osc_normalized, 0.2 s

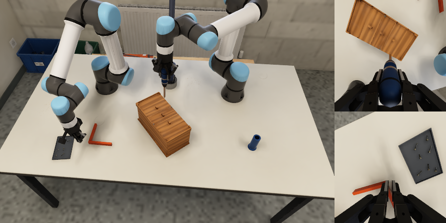R 536 -443 95, 0 1 -100, -33 -94 -1, 7. L 281 -8 349, 2 -1 -100, -38 -93 0, 34. Camera 1195 72 1197, -62 -5 -78, -8 100 0

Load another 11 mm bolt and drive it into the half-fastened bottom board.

[0.045, -0.167, -0.078, -0.052, -0.176, 0.146, 0.80, -0.011, 0.008, -0.010, 0.000, 0.000, 0.000, 0.44]
